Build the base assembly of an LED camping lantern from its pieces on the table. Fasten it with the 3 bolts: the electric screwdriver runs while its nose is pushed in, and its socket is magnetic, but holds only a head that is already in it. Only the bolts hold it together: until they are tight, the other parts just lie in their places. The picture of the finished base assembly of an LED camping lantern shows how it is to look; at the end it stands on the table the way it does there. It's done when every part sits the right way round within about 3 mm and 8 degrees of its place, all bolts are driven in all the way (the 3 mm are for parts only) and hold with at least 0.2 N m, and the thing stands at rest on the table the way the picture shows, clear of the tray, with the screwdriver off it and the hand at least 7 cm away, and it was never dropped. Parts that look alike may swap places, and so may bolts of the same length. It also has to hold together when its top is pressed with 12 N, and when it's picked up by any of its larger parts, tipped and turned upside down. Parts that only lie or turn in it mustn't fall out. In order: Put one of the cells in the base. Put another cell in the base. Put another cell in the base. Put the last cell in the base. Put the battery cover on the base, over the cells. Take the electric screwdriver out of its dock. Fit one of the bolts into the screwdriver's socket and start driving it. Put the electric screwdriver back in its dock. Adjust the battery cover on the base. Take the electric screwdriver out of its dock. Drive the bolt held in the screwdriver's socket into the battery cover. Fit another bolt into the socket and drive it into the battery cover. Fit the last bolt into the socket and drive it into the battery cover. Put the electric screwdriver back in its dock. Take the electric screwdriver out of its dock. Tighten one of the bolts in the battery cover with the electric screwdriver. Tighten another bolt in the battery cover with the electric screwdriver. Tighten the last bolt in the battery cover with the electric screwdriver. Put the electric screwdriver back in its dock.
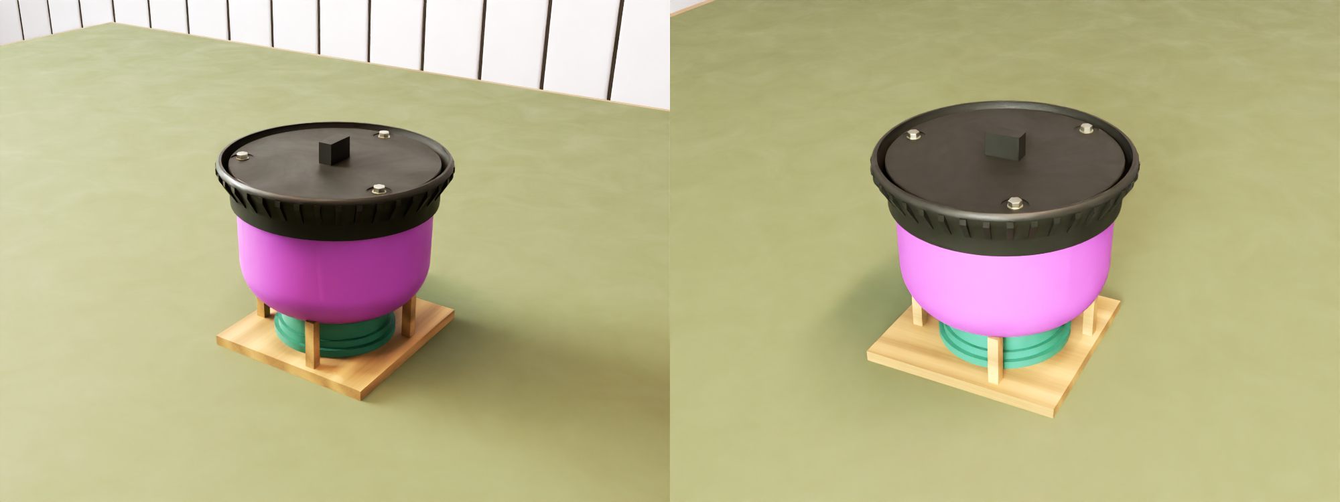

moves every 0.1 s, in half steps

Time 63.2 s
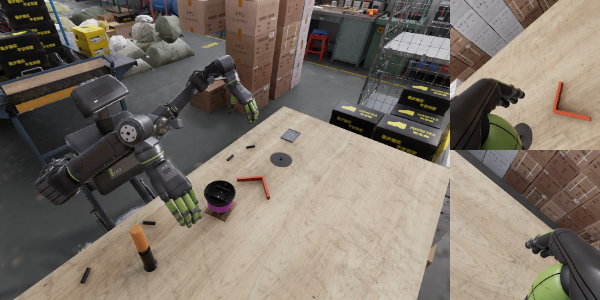C539 R470629353500600500575500434096t515488623i521606624m504606625r487607622l472604602e387622364 L515643481500600500426500567096t515512623i521394624m504394625r487393622l472396602e466635553

R497498499 L497498499
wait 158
R496494501 L496492501
R496484501e500486500 L496482501
R496470500e500472500 L497470499
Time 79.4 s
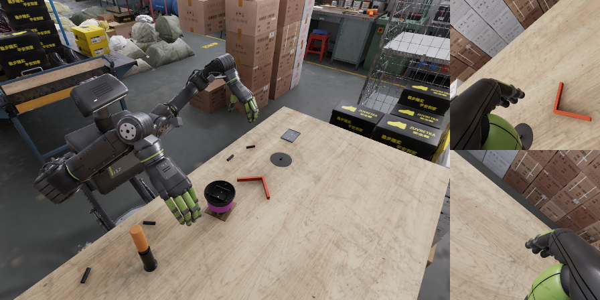C539 R470627353500600500575500434096t515488623i521606624m504606625r487607622l472604602e387621364 L515640481500600500426500567096t515512623i521394624m504394625r487393622l472396602e465633553

R497458499e499460498 L497458499e501462502
R497452499e500452500 L497450499e501454502
R498442501e500442500 L497440499e501444502
R497434499e501436497 L497436499e503438501
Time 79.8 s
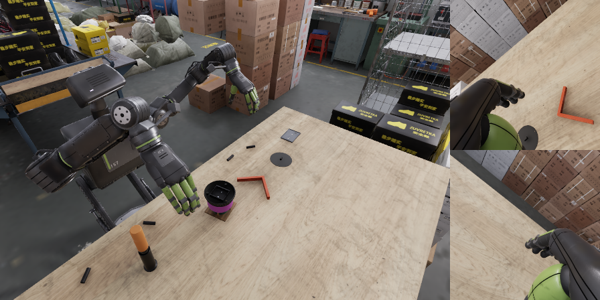C539 R470616353500600500575500434096t515488623i521606624m504606625r487607622l472604602e387611365 L515629481500600500426500567096t515512623i521394624m504394625r487393622l472396602e465623553

R496430500e502430493 L496430501e503434503
R496428500e501426487 L496428501e505430507
R498428501e502424482 L496430500e508430510
R500432500e504426475 L497434499e511432511
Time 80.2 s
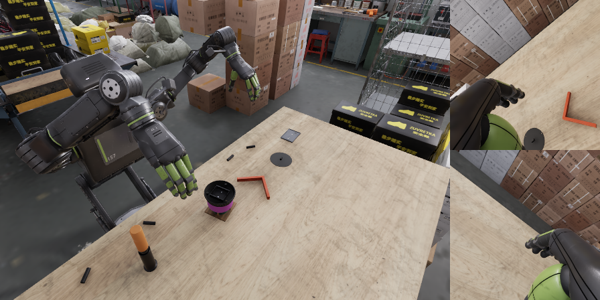C539 R470601353501600500575499434096t515488623i521606624m504606625r487607622l472604602e387597368 L515614481500600500426500567096t515512623i521394624m504394625r487393622l472396602e464609551

R500440500e503430469 L497440499e512436515
R500446500e503436463 L497448499e513442517
R500456500e502444461 L496458500e513452518
R499470498e502458461 L496470501e514464520
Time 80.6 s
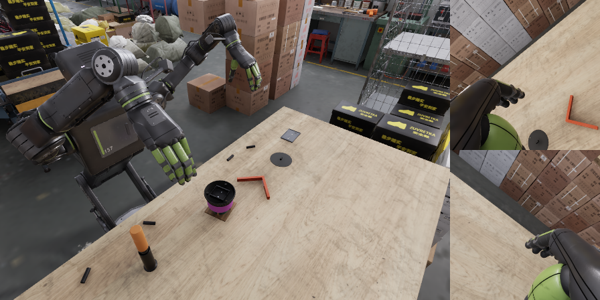C539 R470591353501600500575499434096t515488623i521606624m504606625r487607622l472604602e387586369 L515604481500600500426500567096t515512623i521394624m504394625r487393622l472396602e464598551

R497482499e503472463 L496482501e515478518
Re503486469 Le512490515
L497498499
hold
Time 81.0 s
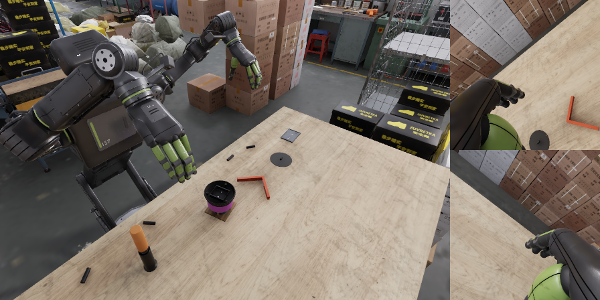C539 R470590353500600500575500434096t515488623i521606624m504606625r487607622l472604602e387583364 L515603481500600500426500567096t515512623i521394624m504394625r487393622l472396602e465595553

hold
hold
hold
R497498499m500497500
